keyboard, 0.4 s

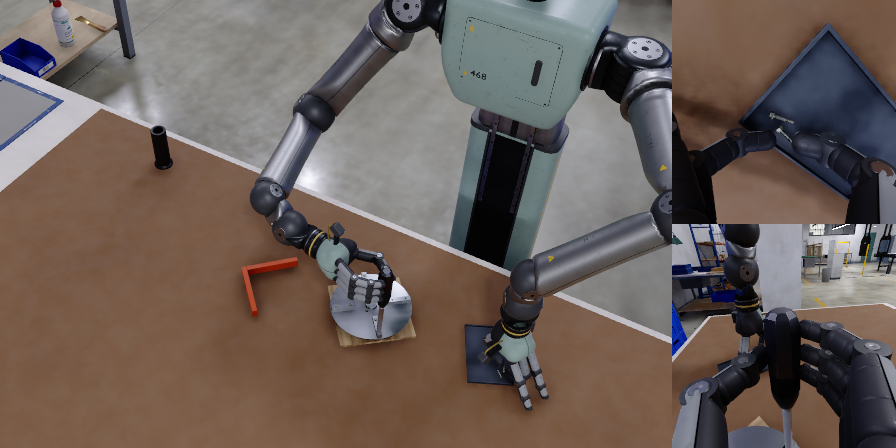R 122 1282 1042, 81 6 -58, -58 -4 -82, 23, tips 0 -21 145, 23 20 146, 0 19 146, -23 19 147. L 391 1470 963, 2 100 -2, -56 2 83, 12, tips 0 16 129, 23 -96 135, 0 -14 130, -23 -96 135. Base. Camera 1477, 2 73 68, 100 -2 0

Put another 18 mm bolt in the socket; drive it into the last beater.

R> x15 L> f4 thumb 0 0 1 index 0 -2 -2 middle 0 -1 1 ring 0 -2 -1
